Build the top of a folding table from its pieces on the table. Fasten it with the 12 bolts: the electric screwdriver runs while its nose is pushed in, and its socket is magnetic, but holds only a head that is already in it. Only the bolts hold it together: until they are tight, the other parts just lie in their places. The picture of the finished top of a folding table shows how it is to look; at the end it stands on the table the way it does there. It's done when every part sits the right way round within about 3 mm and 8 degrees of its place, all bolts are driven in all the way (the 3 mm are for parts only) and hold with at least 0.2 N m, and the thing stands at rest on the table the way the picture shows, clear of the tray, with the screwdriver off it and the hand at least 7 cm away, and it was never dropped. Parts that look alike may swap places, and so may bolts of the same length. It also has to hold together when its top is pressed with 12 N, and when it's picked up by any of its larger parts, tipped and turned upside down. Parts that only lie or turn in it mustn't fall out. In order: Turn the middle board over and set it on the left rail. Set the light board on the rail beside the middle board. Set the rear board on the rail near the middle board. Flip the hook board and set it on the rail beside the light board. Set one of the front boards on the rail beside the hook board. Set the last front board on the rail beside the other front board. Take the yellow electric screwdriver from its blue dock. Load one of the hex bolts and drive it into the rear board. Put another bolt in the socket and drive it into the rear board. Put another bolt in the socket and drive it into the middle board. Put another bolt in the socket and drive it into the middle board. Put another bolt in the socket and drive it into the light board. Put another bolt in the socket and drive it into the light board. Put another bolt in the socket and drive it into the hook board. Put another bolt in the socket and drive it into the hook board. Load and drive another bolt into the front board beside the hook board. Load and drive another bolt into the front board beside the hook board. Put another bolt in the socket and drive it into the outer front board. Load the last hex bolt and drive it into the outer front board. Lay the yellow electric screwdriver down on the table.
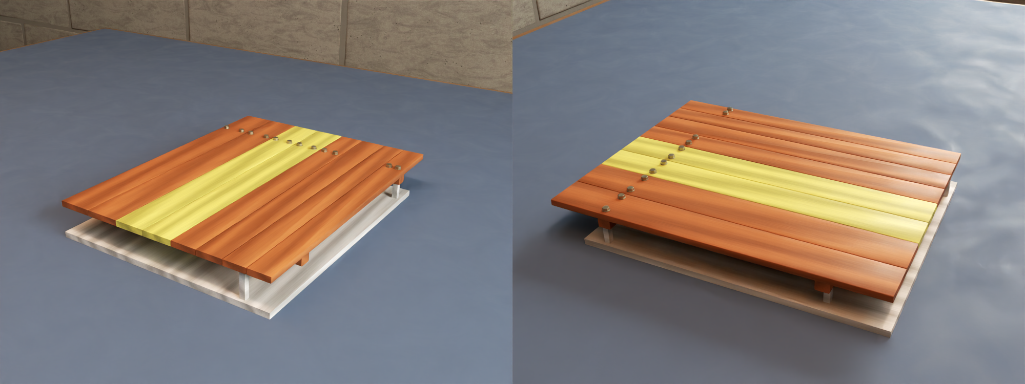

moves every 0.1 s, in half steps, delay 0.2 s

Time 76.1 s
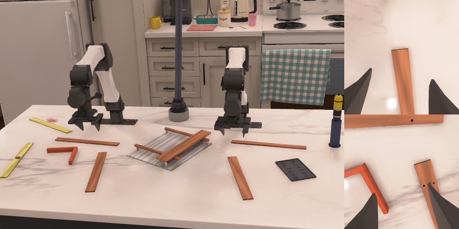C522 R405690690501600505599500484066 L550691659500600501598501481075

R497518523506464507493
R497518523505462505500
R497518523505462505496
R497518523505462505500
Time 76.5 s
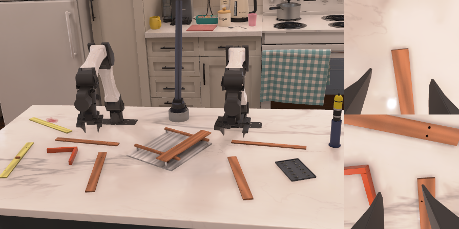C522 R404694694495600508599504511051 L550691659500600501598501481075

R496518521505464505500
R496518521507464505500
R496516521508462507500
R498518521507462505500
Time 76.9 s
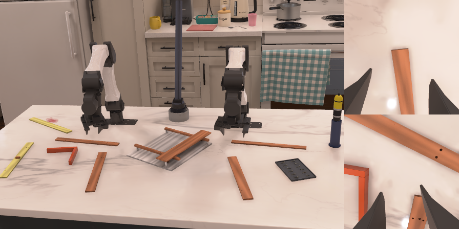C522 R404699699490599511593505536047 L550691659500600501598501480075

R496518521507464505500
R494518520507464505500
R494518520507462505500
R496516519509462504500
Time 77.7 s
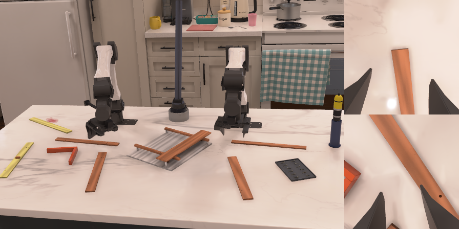C522 R402706707478597514563503577047 L550691659500600501598501480075

R494516520509464504500
R494516520511464504500
R496512517509470504500
R497508513507478503500
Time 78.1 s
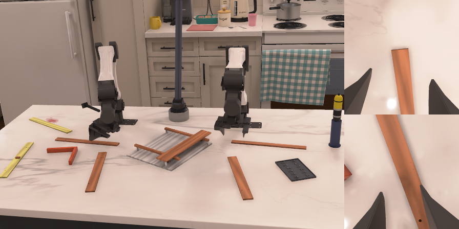C522 R401710711472595515543498590047 L550691659500600501598501481075

R499504506502488502500
hold
hold
hold
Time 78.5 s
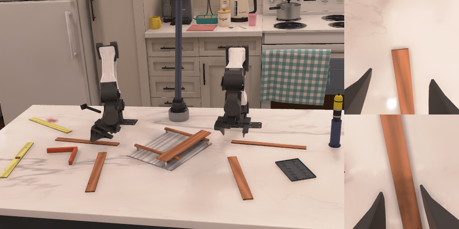C522 R401712713469594516531494595047 L550691659500600501598501480075

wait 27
R500502498498498500503
R502506500
R504512501500498500491
R503520503500500500500
R503526505500500500495
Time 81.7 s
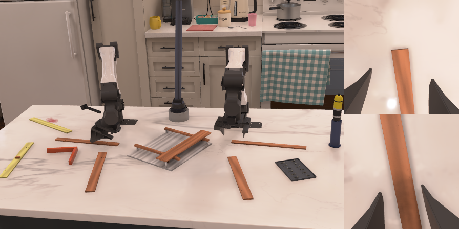C522 R401713714469594516531494595050 L550691659500600501598501481075

R505526505
R505518503502500498500
R504512501502502498500
hold
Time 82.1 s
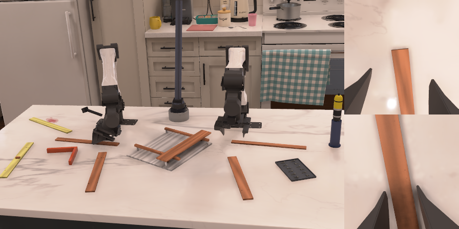C522 R401716714469594515530494595039 L550691659500600501598501481075

hold
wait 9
R504514501500502498461
hold
R504514501
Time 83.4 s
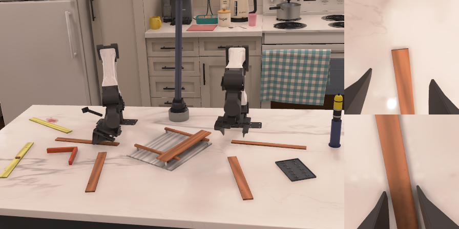C522 R401716714469594516530494595039 L550691659500600501598501480075

R503514497499500496500
hold
R505514495
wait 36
R505510495 L498500500
R503502497500500498500 L490502502500500502500
R501490496498500498500 L480502504502498508494
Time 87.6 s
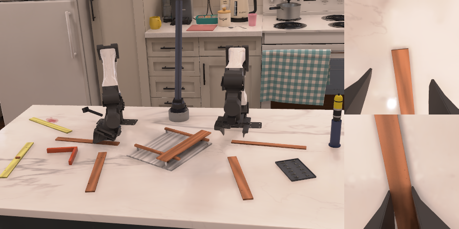C522 R401716715469594517531493595026 L550691659500600501598501480075

R502470491496500501500 L462504506505496513500
R508454482490500502500 L446504507508494517495
R521452463478498503500 L436502507508494519500
R534458450468496503500 L433498510508492521495
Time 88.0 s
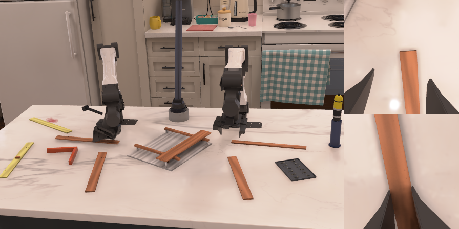C522 R402713715468593516531494595026 L545692660494600503598507482065

R543462444462496502500 L431496511508492521500
R549464443461498500500 L433496512510492518496
R553464444459498499500 L435496514512494518500
R561462448458496497500 L437496513512494520495
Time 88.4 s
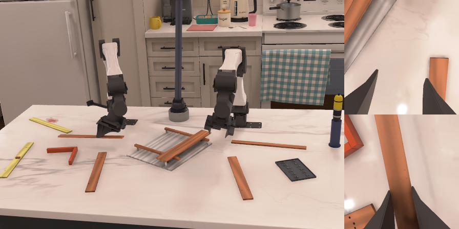C522 R409706705468595495529514595026 L532691662480598508597521488056

R566460453458496495500 L438492515512492520500
R569458457460496492500 L436488516514492517497
R574456462459496490500 L434486516514492517500
R577454467459496488500 L436486516512494518500
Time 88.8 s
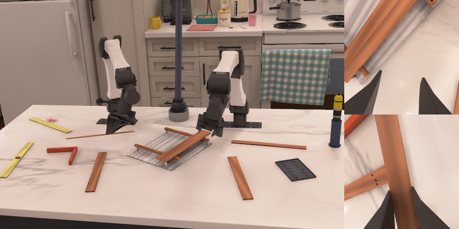C522 R421700696472591470528538588026 L520690664467593514594534495048

R582450472460496486500 L441484519512494518500
R585446476462496484500 L440480517514494517500
R588444481461494482500 L442478516514494517500
R587444486461494482500 L444476516514494517500
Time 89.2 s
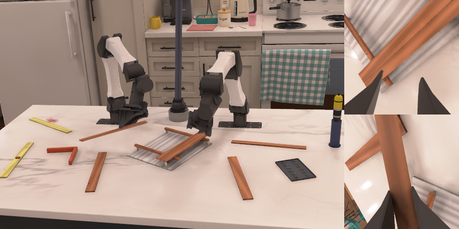C522 R435693691480584449529554579026 L509687667457588519590544501048

R586440492463496479500 L445474520516496517500
R585440496464496477500 L445472522516498517500
R582436501464496475500 L448472523516498517500
R576434502466496475500 L450470525516498517500
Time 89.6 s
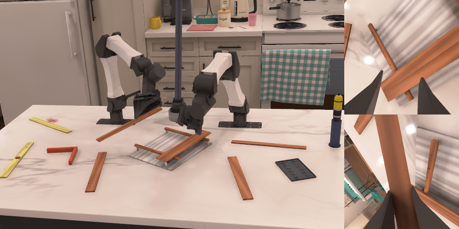C522 R454682689495570428535569564026 L497681671445579526583555510048

R574428503466496473500 L451468529518500517500
R571424505467498472500 L451466531518502517500
R564422511469498470500 L450464533517502515500
R559420516469498470500 L452460533517502515500
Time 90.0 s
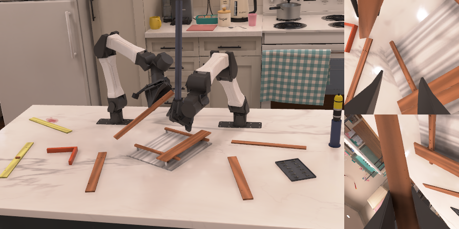C522 R468673689507555417544573552026 L488676676437570533577562516048

R553420519471500467500 L456460534519504512500
R545426521475500470500 L463464528517504513500
R532442514480500476500 L472476522514504509500
R520460508486502484500 L483486516
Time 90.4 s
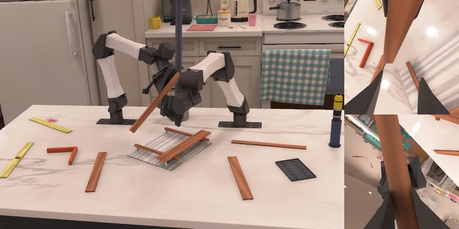C522 R481658693518534408559571538026 L478667683430558543570568523048

R509474502 L490494508
L495498505504500499500
hold
R502492500
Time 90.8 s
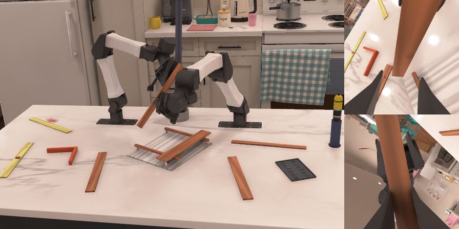C522 R484652695520526406565568533026 L475664685429554546568569525048

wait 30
L498500502502500500503
L497500507
L495500513504500499495
L496498521
L496492528502500500492
L496488531500500500500
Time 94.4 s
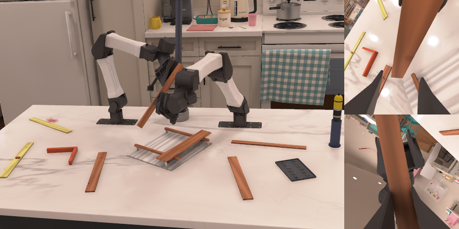C522 R484652695520526406565568533026 L475665686429554546568568526048

L496488529
L497492523500500498500
L497494515
hold
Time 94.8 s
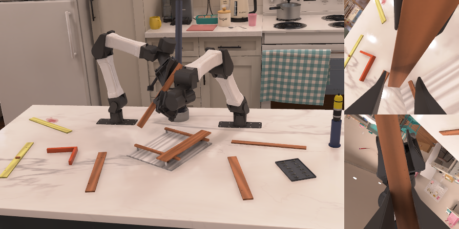C522 R484652695520526406565568533026 L474664692430553547569567527040

L501498504
hold
hold
hold
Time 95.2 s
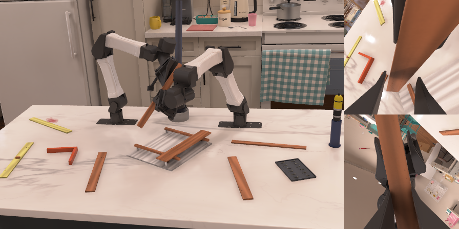C522 R484652695520526406565568533026 L474663693430554547570566527040

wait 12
L500496502498500500460
hold
hold
hold
hold
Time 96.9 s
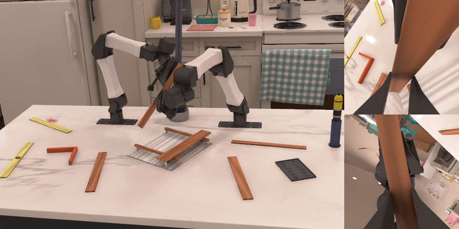C522 R484652695520526406565568533026 L474663693430554548570566528026

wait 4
R500492498498502498515
hold
hold
R500492500
hold
hold
hold
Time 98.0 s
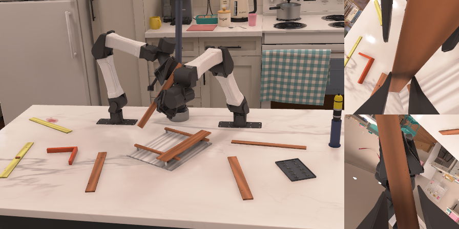C522 R484652695520526406565568533041 L474663693430554548570566528026

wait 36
R497494505 L500498498494498501500
R492498512 L501502494490498500500
R480502523500502502500 L501506485482500502500
R467508527503502505503 L503512475474500501500
R447520509506506511500 L503514465467498501500
R425536485512510518505 L503512456465496501500
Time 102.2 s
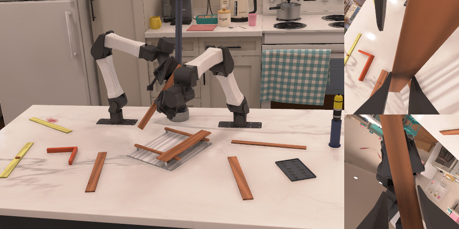C522 R483652697520526405565568532041 L474665692430557544570568524026

R413548474515514523500 L506512454465496501500
R402554472518516525503 L508514451465496499500
R396552471521516524500 L506516452465496497500
R394546471523516522500 L505514454467496497500
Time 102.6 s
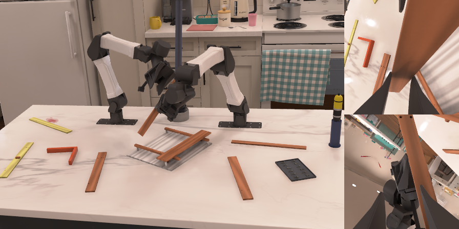C522 R470658695511534406560573533047 L475669684430565529570571510026

R393542478523516522500 L503512456467496497500
R389546489525516521500 L503508454465494497500
R385546500527516521500 L505506454465494497500
R384546510528516518505 L504502452466494495500
